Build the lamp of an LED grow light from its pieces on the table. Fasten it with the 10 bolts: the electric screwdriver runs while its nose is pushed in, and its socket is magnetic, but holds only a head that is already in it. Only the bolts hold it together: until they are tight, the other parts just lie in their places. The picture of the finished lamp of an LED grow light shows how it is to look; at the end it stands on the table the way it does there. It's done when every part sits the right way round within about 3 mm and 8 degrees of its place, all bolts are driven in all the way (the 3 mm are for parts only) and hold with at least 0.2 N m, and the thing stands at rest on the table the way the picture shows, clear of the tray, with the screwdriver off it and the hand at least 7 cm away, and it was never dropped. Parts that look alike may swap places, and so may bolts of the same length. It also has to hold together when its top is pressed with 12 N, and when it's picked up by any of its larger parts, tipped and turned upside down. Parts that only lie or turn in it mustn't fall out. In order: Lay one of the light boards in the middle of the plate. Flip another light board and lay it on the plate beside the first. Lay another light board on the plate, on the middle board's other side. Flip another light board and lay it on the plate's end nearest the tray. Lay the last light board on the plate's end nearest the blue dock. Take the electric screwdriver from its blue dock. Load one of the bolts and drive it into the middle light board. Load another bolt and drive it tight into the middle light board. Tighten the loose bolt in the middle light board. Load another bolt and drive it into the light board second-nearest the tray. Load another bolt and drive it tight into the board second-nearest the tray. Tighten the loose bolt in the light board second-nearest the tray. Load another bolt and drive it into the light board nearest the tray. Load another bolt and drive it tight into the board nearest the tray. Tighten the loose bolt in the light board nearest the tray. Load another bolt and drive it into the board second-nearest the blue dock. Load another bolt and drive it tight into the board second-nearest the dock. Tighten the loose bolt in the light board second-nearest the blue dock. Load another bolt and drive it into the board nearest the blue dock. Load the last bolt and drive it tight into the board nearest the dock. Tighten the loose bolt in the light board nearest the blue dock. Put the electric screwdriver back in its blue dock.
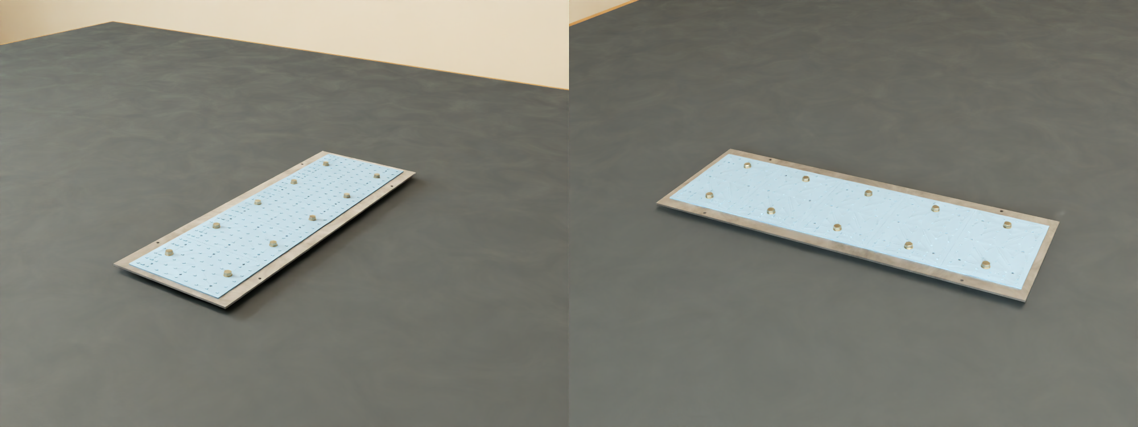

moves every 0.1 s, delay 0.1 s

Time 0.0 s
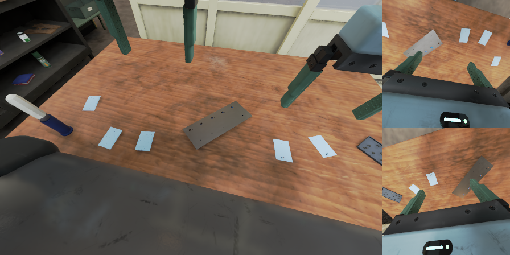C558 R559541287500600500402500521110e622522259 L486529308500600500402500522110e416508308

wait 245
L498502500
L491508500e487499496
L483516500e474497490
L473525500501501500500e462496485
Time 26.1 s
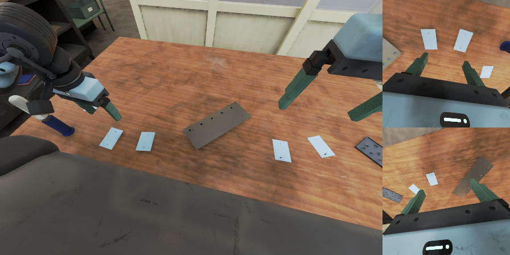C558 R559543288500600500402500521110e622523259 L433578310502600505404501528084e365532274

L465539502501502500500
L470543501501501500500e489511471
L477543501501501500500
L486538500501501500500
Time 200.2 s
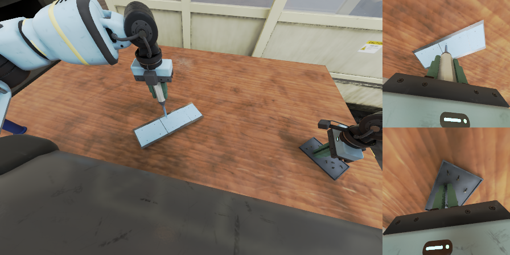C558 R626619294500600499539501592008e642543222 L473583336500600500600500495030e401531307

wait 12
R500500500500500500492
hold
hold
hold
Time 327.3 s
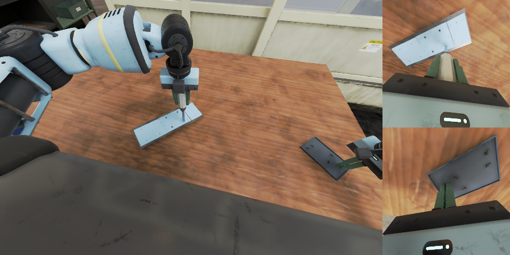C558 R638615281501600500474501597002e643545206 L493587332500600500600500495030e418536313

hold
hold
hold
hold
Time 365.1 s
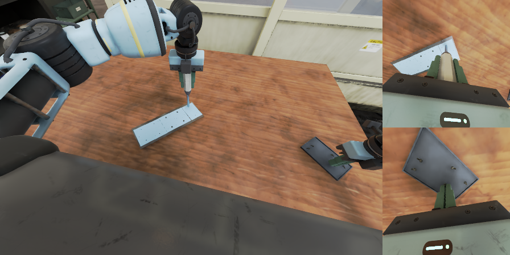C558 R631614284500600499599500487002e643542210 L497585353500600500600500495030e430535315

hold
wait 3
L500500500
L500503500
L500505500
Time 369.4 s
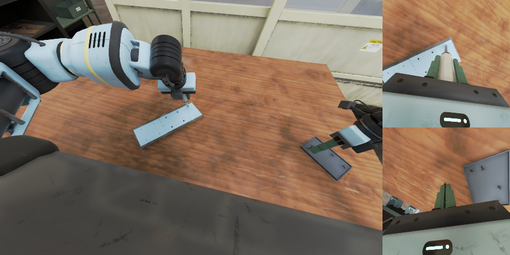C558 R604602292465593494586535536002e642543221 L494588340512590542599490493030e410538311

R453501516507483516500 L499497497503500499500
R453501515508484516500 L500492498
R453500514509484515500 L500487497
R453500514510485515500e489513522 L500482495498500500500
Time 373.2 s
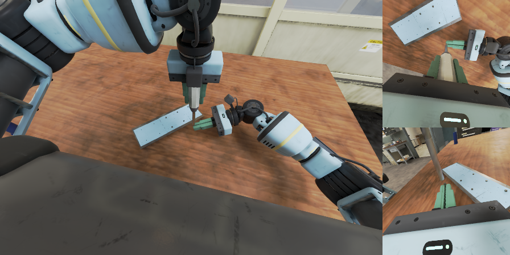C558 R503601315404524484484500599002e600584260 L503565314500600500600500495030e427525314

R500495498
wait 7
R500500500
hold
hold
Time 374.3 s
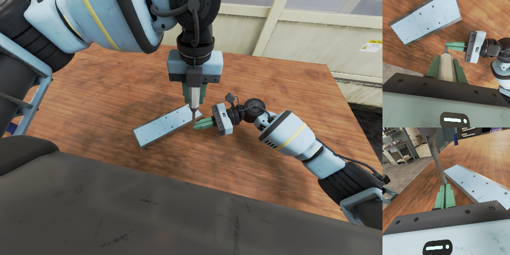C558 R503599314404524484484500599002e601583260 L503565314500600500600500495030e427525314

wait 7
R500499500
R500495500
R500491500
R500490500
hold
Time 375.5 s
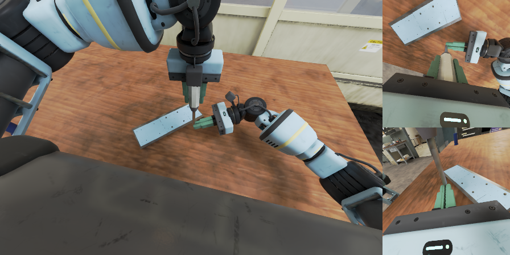C558 R503598314404525484484500599002e602582261 L503564314500600500600500495030e427525314

hold
hold
hold
hold
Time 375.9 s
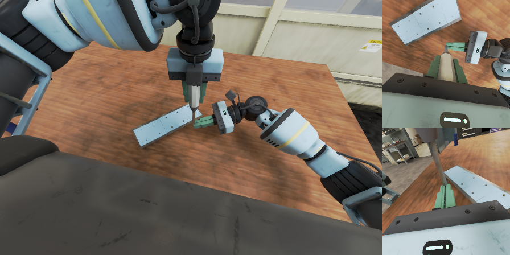C558 R503597314404525484484500599002e602582261 L503564314500600500600500495030e427525314

hold
hold
hold
hold
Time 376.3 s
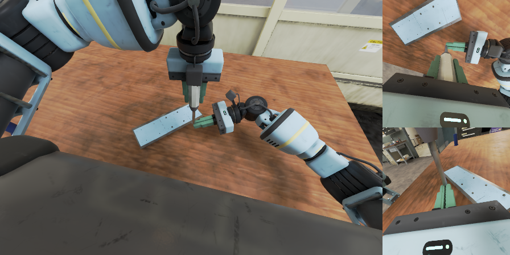C558 R503597314404525485484500599002e602582261 L503564314500600500600500495030e427525314

hold
hold
hold
hold
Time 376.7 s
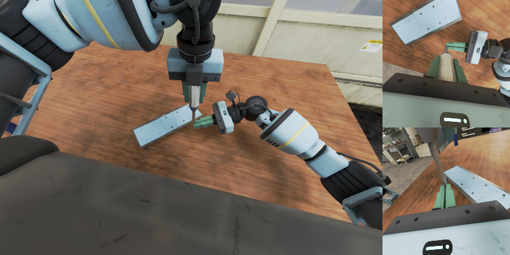C558 R503597314404525485484500599002e602582261 L503564314499600500600501495030e428525314

hold
hold
hold
hold
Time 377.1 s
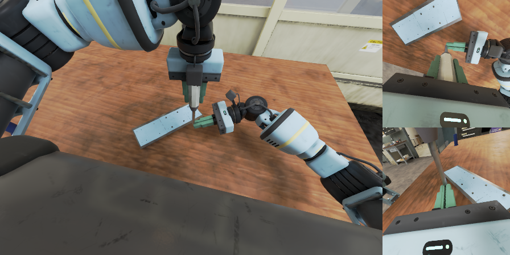C558 R503597314404525485484500599002e602582261 L503564314500600500600500495030e428525314

hold
hold
hold
hold
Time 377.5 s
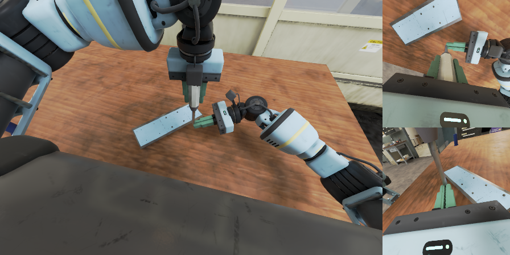C558 R503597314404525485484500599002e602582261 L503564314499600500600501495030e428524314

hold
hold
hold
hold
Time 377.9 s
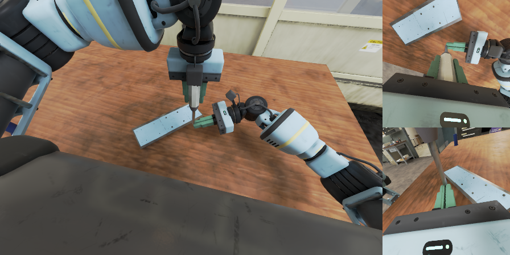C558 R503597314404525485484500599002e602582261 L503564314499600500600501495030e428524314

hold
hold
hold
hold
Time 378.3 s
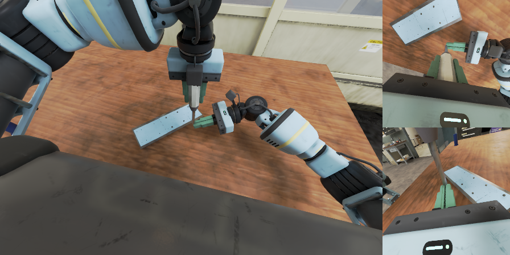C558 R503597314404525484484500599002e602582261 L503564314500600500600500495030e428525314

hold
hold
hold
hold
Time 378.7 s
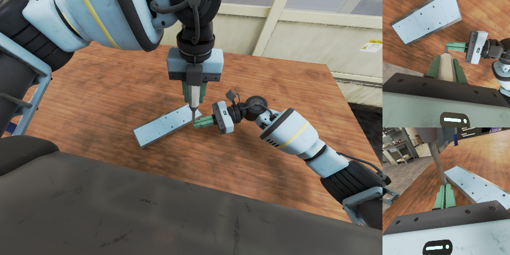C558 R503597314404525484484500599002e602582261 L503564314500600500600500495030e428525314

hold
hold
hold
hold
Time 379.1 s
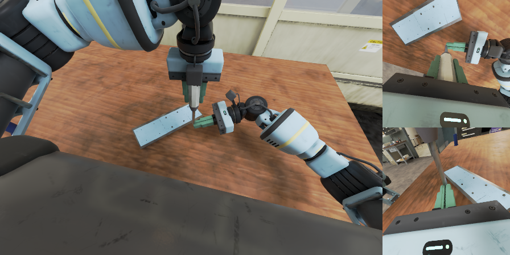C558 R503597314404525485484500599002e602582261 L503564314500600500600500495030e428525314

hold
hold
hold
R499497500
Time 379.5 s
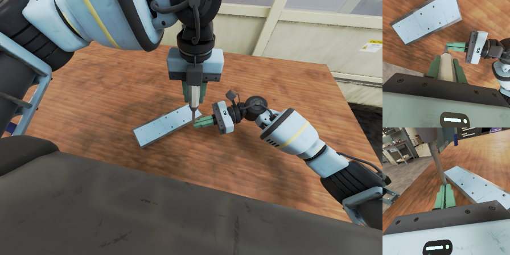C558 R503597314404525484484500599002e602582261 L503564314499600500600501495030e428524314

hold
hold
hold
hold
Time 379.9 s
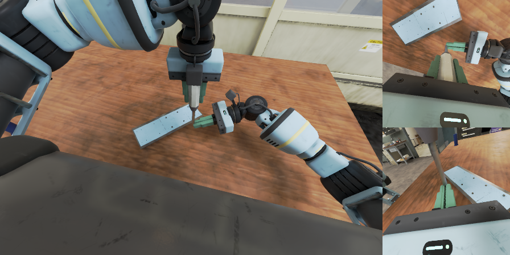C558 R503597314404525484484500599002e602582261 L503564314499600500600501495030e428524314

hold
hold
hold
hold
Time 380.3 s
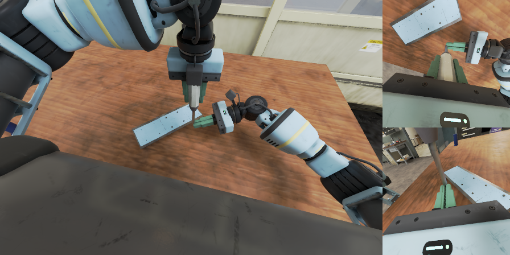C558 R503597314404525485484500599002e602582261 L503564314499600500600501495030e428524314

hold
hold
hold
hold
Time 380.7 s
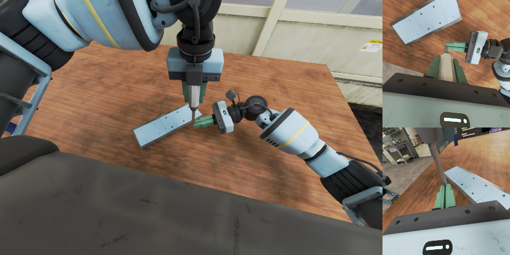C558 R503597314404525485484500599002e602582261 L503564314499600500600501495030e428524314

hold
hold
hold
hold
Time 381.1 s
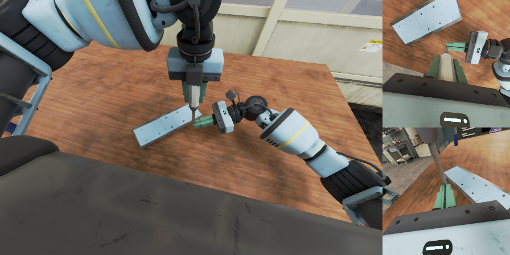C558 R503597314404525485484500599002e602582261 L503564314499600500600501495030e428524314

hold
hold
hold
hold
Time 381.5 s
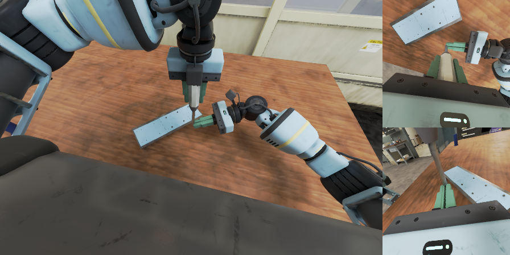C558 R503597314404525485484500599002e602582261 L503564314499600500600501495030e428524314

hold
hold
hold
hold
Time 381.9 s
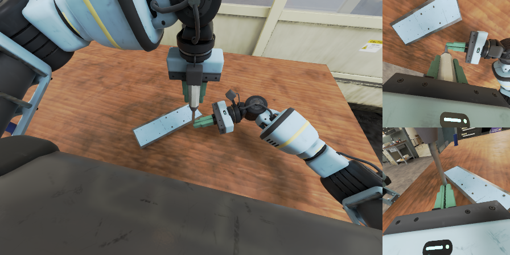C558 R503597314404525485484500599002e602582261 L503564314499600500600501495030e428524314

hold
hold
hold
hold
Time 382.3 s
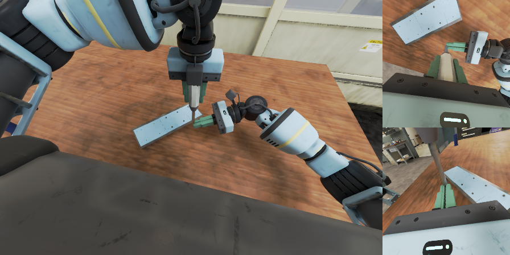C558 R503597314404525485484500599002e602582261 L503564314499600500600501495030e428524314

hold
hold
R499498499500500503500
R499498499499500508500
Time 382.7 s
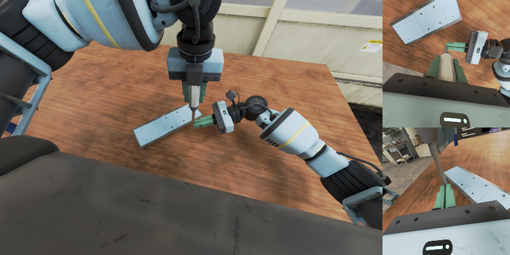C558 R503597314404524485484500599002e602582260 L503564314499600500600501495030e428524314

R499498500498499510500
R499498500499500507500
hold
R499498499500500502500
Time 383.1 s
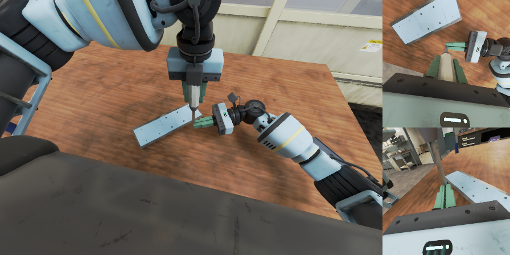C558 R503597314402515485484500599002e600586259 L503564314499600500600501495030e428524314

hold
R500498500
hold
hold
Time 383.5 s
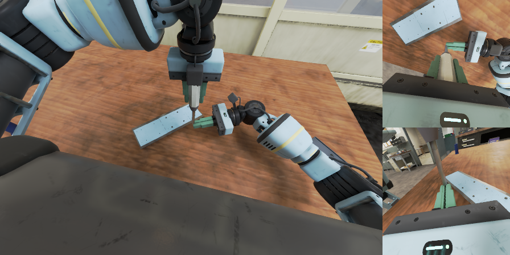C558 R503597314402514484484500599002e600586259 L503564314499600500600501495030e428524314

hold
hold
hold
hold
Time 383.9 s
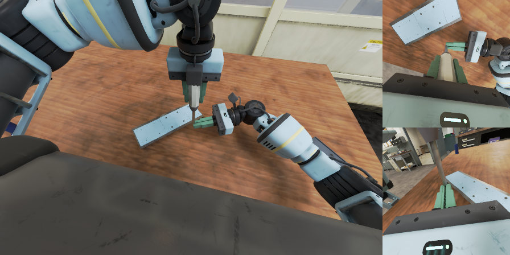C558 R503597314402514484484500599002e600586259 L503564314500600500600500495030e428524314

hold
hold
hold
hold
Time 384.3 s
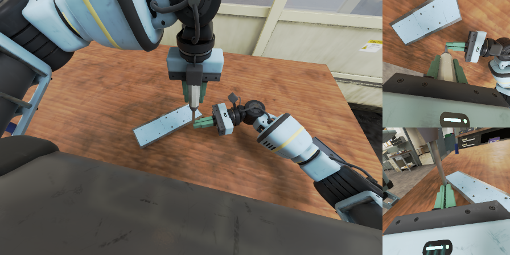C558 R503597314402514484484500599002e600586259 L503564314499600500600501495030e428524314

hold
hold
hold
hold
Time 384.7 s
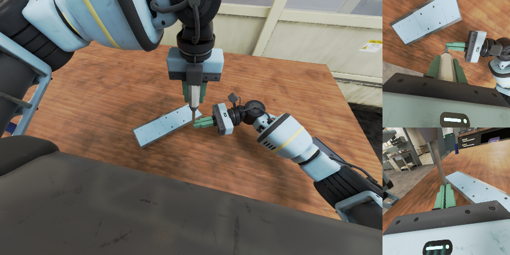C558 R503597314402514484484500599002e600586259 L503564314499600500600501495030e428524314

hold
hold
hold
hold
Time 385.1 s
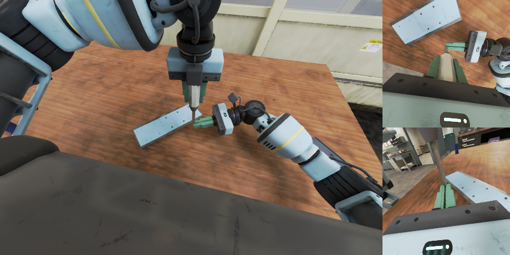C558 R503597314402514484484500599002e600586259 L503564314499600500600501495030e428524314

hold
hold
hold
hold
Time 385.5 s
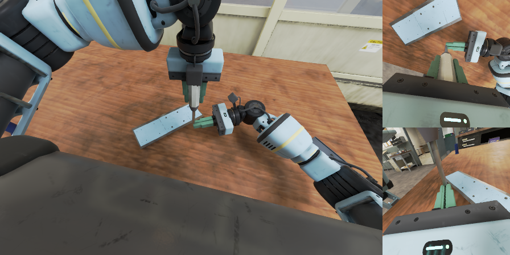C558 R503597314402514484484500599002e600586259 L503564314500600500600500495030e428524314

hold
hold
hold
hold
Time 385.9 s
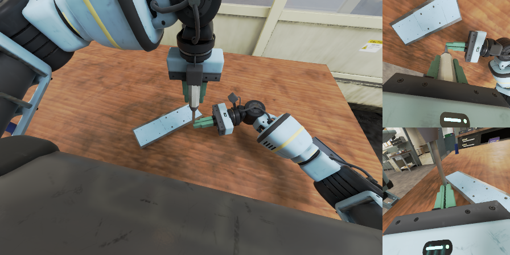C558 R503597314402514484484500599002e600586259 L503564314500600500600500495030e428524314

hold
hold
hold
R499498499499499503500
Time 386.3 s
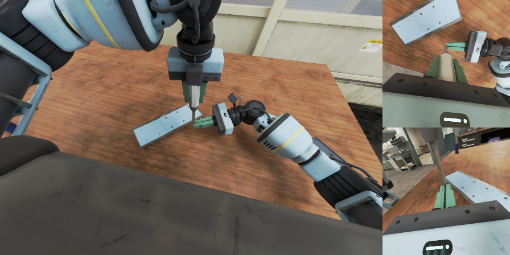C558 R503597314402514484484500599002e600586259 L503564314500600500600500495030e428524314

R498498499499499507500
R498498500499500510500
R499498500499500507500
R500498500499500503500
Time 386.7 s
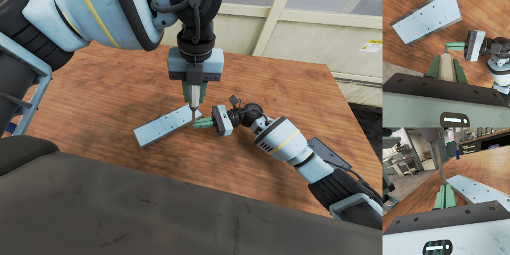C558 R503596314401505484484500599002e597589257 L503564314500600500600500495030e428524314

hold
hold
R500498499500500501500
hold
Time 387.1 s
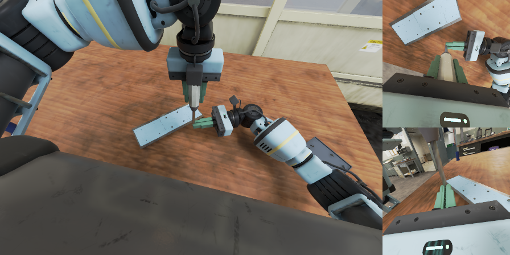C558 R503596314401504484484500599002e597590257 L503564314500600500600500495030e428524314

hold
R499498500
hold
hold
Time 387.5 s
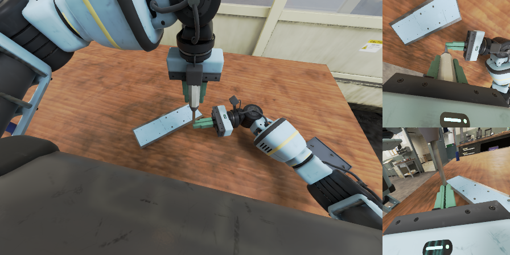C558 R503596314401504484484500599002e597590257 L503564314500600500600500495030e428525314

hold
hold
hold
hold
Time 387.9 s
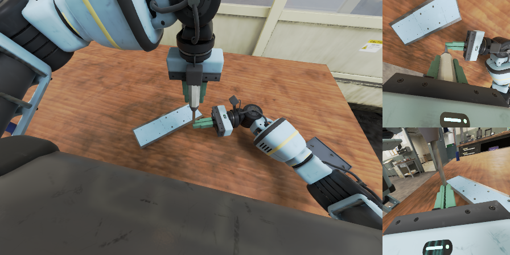C558 R503596314401504484484500599002e597590257 L503564314500600500600500495030e427525314

hold
hold
hold
hold
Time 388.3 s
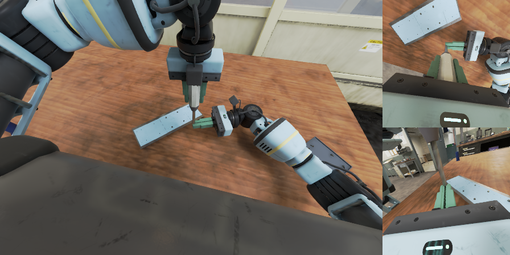C558 R503596314401504484484500599002e597590257 L503564314500600500600500495030e428524314

hold
hold
hold
hold
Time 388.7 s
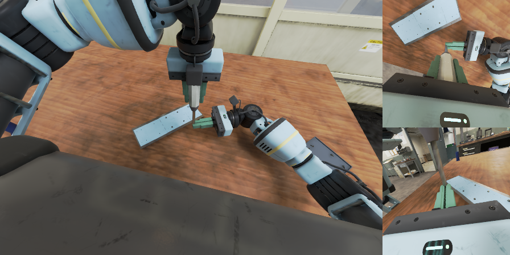C558 R503596314401504484484500599002e597590257 L503564314500600500600500495030e428524314

hold
hold
hold
R500498500500500501514
